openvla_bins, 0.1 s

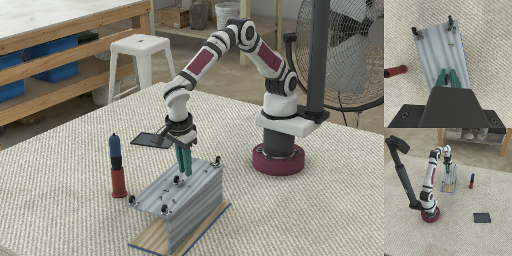R -17 112 1530, 9 80 59, 67 39 -63, 13. Camera 887, -3 -91 -41

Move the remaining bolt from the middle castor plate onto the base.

128 129 128 128 128 128 40
